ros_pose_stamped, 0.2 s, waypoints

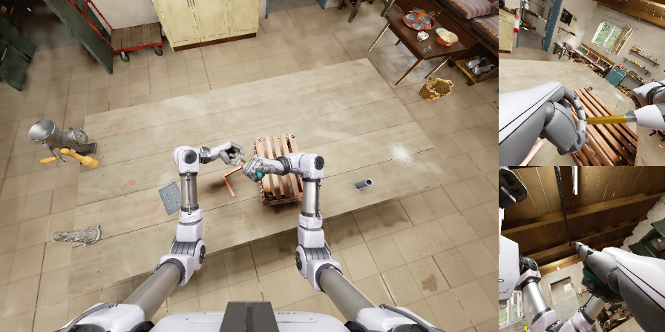R 338 5 387, -76 64 -3, 47 58 67, 0, tips 65 96 79, 21 36 76, 5 33 70, -11 32 67, -28 44 74. L 482 29 243, -37 -79 -48, -92 38 9, 0, tips 15 -41 108, 21 -52 110, 5 -44 68, -12 -41 60, -27 -39 55. Base. Head 0 69. Camera 216 0 869, 36 0 -93, 0 -100 0
right_pose: {position: {x: 0.3375, y: 0.0055, z: 0.3872}, orientation: {x: 0.012, y: -0.717, z: -0.458, w: 0.526}}
right_gripper: {position: 0.0000}
right_thumb: {thumb_x: 0.0647, thumb_y: 0.0965, thumb_z: 0.0789}
right_index: {index_x: 0.0208, index_y: 0.0360, index_z: 0.0756}
right_middle: {middle_x: 0.0050, middle_y: 0.0326, middle_z: 0.0700}
right_ring: {ring_x: -0.0105, ring_y: 0.0319, ring_z: 0.0673}
right_little: {little_x: -0.0280, little_y: 0.0436, little_z: 0.0737}
left_pose: {position: {x: 0.4824, y: 0.0288, z: 0.2426}, orientation: {x: 0.497, y: -0.702, z: 0.252, w: 0.442}}
left_gripper: {position: 0.0000}
left_thumb: {thumb_x: 0.0153, thumb_y: -0.0405, thumb_z: 0.1082}
left_index: {index_x: 0.0213, index_y: -0.0518, index_z: 0.1095}
left_middle: {middle_x: 0.0050, middle_y: -0.0436, middle_z: 0.0679}
left_ring: {ring_x: -0.0115, ring_y: -0.0412, ring_z: 0.0605}
left_little: {little_x: -0.0274, little_y: -0.0389, little_z: 0.0548}
base: {forward: 0.0000, left: 0.0000, turn_left: 0.000}
head: {pan: -0.001, tilt: 1.201}

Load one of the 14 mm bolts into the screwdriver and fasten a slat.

right_pose: {position: {x: 0.3404, y: 0.0083, z: 0.3901}, orientation: {x: -0.006, y: -0.696, z: -0.495, w: 0.520}}
right_gripper: {position: 0.0004}
right_thumb: {thumb_x: 0.0642, thumb_y: 0.0951, thumb_z: 0.0796}
right_index: {index_x: 0.0208, index_y: 0.0367, index_z: 0.0694}
right_middle: {middle_x: 0.0050, middle_y: 0.0353, middle_z: 0.0640}
right_ring: {ring_x: -0.0105, ring_y: 0.0339, ring_z: 0.0624}
right_little: {little_x: -0.0281, little_y: 0.0441, little_z: 0.0710}
left_pose: {position: {x: 0.4832, y: 0.0279, z: 0.2435}, orientation: {x: 0.508, y: -0.683, z: 0.294, w: 0.436}}
left_thumb: {thumb_x: 0.0161, thumb_y: -0.0424, thumb_z: 0.1074}
left_index: {index_x: 0.0213, index_y: -0.0488, index_z: 0.1076}
left_middle: {middle_x: 0.0050, middle_y: -0.0436, middle_z: 0.0678}
left_ring: {ring_x: -0.0115, ring_y: -0.0412, ring_z: 0.0604}
left_little: {little_x: -0.0272, little_y: -0.0390, little_z: 0.0547}
